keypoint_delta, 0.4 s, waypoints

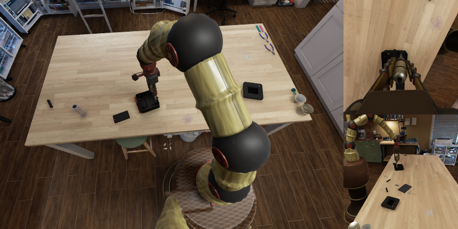R -106 781 518, 1 100 1, 43 0 -90, 32. Base. Camera 965, 0 91 42, 100 0 0

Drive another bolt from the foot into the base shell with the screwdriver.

R474507552536500427508492485 B500500500
